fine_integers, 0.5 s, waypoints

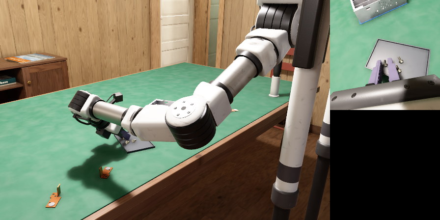R 660 185 780, 9 -70 -70, -99 -12 0, 15. Base. Camera -82 785 1224, 63 -69 -35, -74 -68 0
65964,18464,78006,18769,-16622,7824,1514,0,0,0

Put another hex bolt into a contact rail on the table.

65816,18328,78806,18770,-16624,7829,14,1,-11,0
